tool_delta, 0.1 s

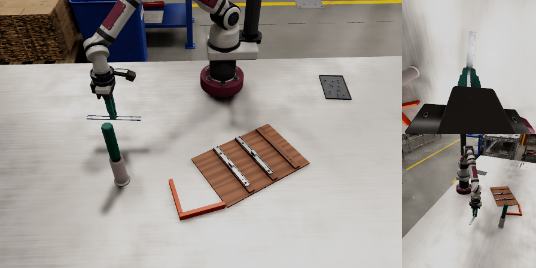R -290 745 812, -1 100 1, 3 -1 100, 7. Camera 1591, 0 72 70, 100 0 0

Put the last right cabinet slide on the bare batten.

R456466501500499479493
